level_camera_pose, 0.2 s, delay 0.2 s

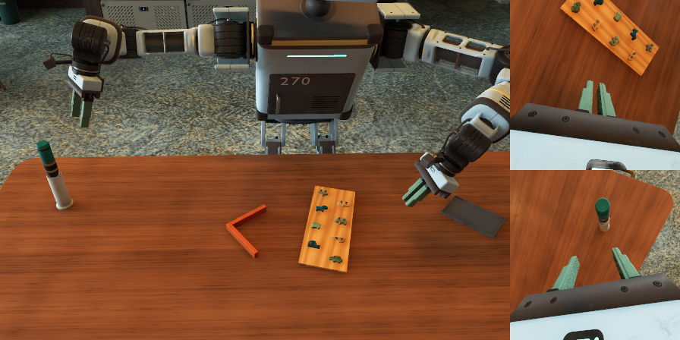R -463 614 987, -27 93 -25, -59 5 80, 62. L 403 780 844, -50 87 -1, -17 -8 98, 10. Base. Camera 893, 0 63 78, 100 0 0
R384653497473593475441505580062 L601695461450587499483492598010 B500500500

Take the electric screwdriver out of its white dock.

R368653495468591472434500576062
